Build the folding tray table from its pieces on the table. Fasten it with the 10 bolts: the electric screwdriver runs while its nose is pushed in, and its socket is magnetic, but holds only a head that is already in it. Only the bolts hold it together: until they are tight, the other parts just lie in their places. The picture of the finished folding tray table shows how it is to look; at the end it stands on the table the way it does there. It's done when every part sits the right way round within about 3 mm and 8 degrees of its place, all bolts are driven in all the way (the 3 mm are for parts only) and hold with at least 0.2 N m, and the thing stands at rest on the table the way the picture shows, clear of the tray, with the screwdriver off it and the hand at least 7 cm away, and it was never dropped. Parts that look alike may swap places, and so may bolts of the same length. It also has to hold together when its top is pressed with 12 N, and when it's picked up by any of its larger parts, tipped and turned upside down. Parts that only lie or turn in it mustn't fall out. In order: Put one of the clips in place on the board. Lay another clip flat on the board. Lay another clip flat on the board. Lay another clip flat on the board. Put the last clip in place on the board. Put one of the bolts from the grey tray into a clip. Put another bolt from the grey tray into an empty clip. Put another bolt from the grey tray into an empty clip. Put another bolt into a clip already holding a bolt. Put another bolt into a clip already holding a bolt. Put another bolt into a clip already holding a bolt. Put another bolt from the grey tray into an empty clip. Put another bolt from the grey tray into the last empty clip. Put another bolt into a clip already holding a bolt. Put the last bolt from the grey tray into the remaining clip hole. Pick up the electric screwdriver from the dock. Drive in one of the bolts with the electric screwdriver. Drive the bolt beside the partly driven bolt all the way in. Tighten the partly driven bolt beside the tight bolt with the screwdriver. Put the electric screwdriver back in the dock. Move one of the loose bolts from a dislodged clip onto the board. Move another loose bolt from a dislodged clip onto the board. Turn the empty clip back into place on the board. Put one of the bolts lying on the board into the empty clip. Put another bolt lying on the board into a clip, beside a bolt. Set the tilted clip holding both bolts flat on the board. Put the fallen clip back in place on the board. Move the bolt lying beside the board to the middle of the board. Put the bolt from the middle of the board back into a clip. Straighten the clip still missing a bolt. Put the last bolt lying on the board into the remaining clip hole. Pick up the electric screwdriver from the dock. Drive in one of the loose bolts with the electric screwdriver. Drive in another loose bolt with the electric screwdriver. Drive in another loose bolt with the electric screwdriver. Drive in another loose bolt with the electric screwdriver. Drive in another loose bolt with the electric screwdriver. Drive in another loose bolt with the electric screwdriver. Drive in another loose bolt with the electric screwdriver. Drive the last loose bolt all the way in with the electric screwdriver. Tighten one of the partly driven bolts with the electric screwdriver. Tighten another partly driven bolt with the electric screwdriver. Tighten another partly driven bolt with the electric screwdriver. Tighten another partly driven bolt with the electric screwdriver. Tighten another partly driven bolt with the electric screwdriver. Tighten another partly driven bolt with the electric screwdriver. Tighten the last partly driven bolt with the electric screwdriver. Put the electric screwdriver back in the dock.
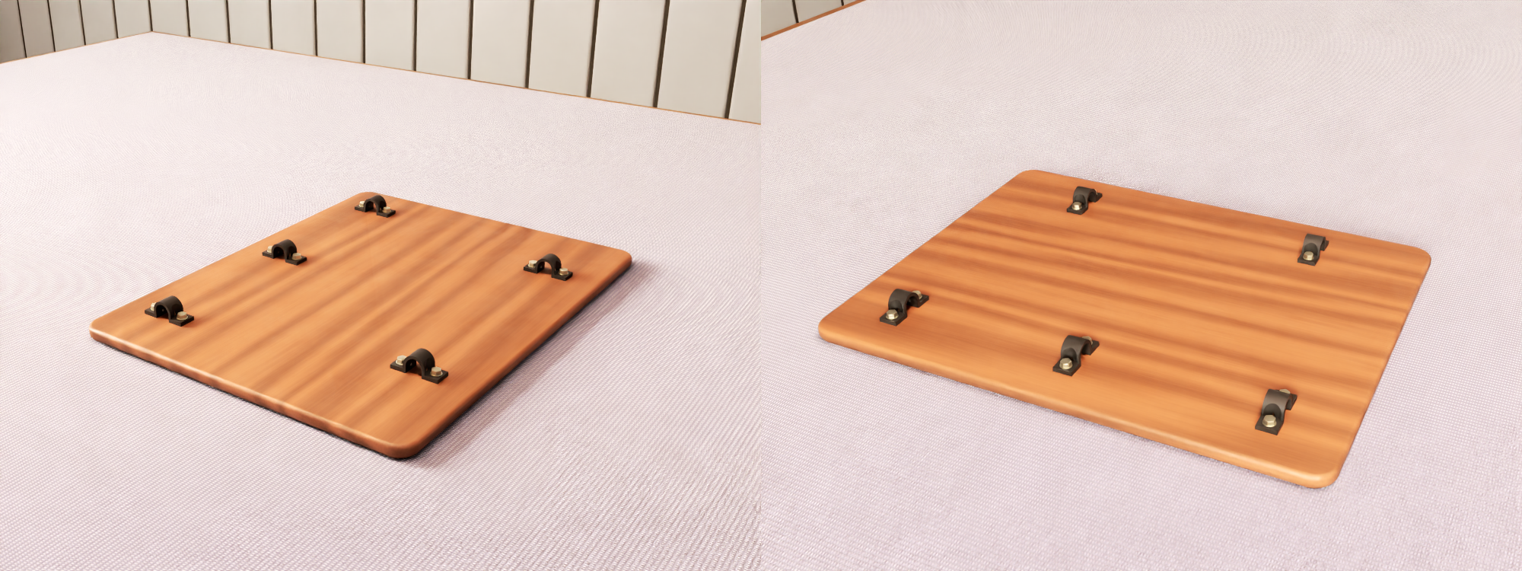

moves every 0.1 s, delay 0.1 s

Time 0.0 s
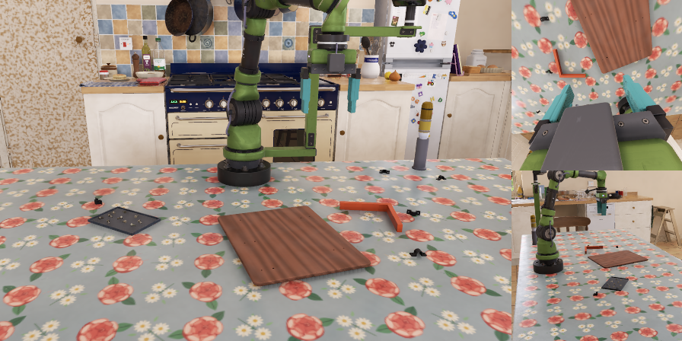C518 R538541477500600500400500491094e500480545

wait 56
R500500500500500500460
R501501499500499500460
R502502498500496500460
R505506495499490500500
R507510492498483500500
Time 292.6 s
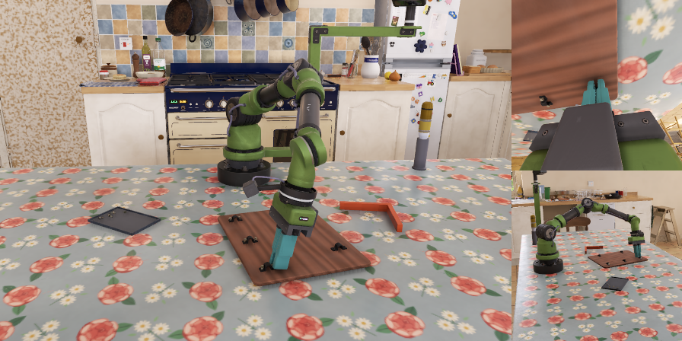C518 R509606425478597493530500405006e527525502

hold
Re513512503
hold
hold
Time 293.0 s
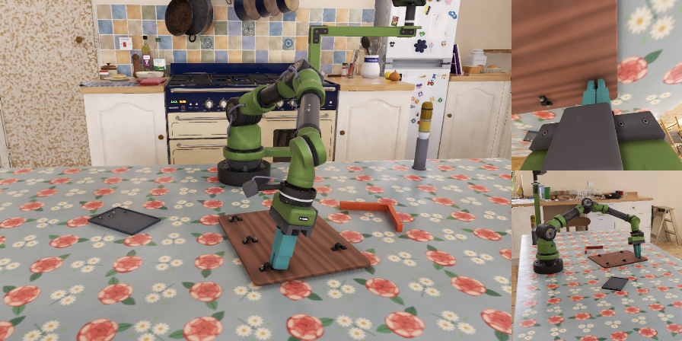C518 R509606425478597493530500405006e530528503

hold
hold
hold
R500501500500500500515
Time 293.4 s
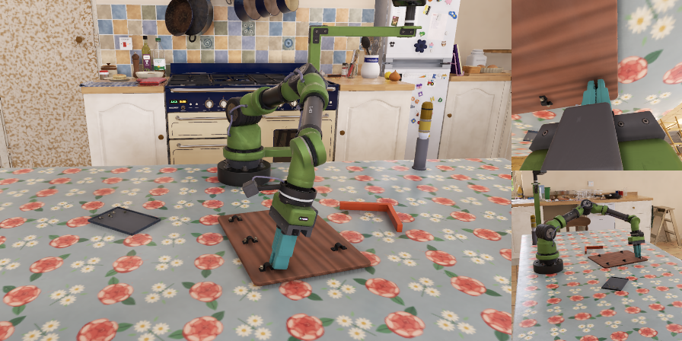C518 R509606425478597493530500405006e530528503

R500501500500500500506
hold
hold
hold
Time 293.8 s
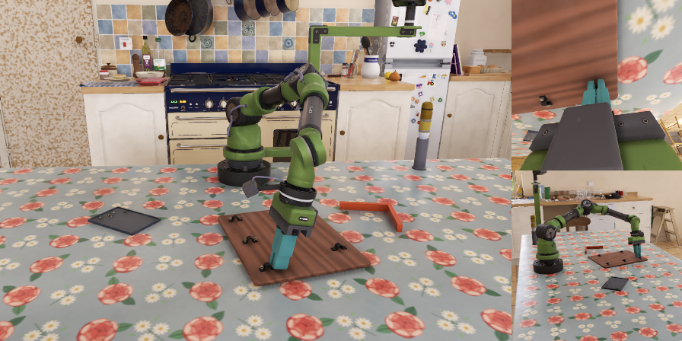C518 R509606425478597493530500405006e530528503

hold
hold
hold
hold
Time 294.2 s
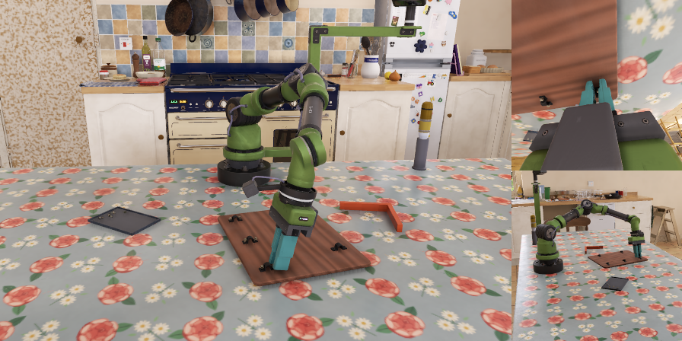C518 R509606425478597493530500405012e530528503

hold
hold
hold
hold
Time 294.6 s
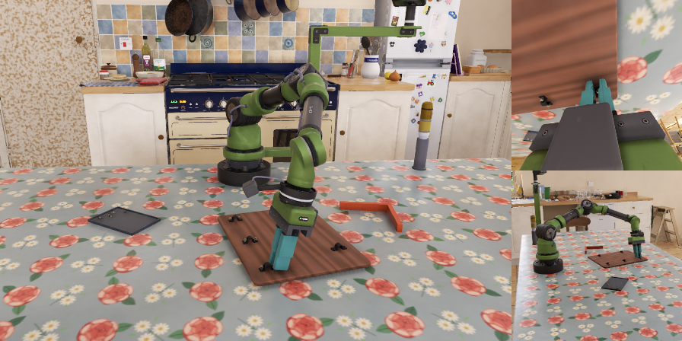C518 R509606425478597493530500405012e530528503

Re506506501
hold
hold
hold
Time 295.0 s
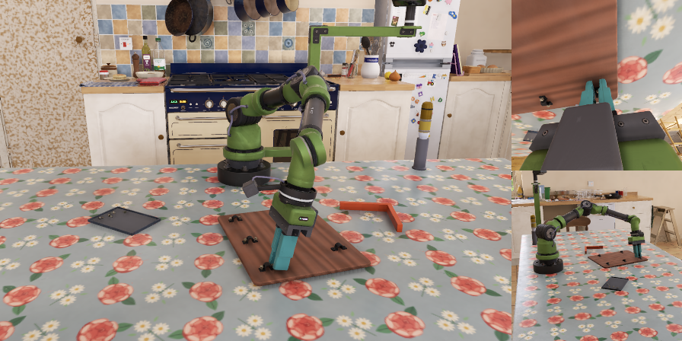C518 R509606425478597493530500405012e531529503

hold
hold
hold
hold
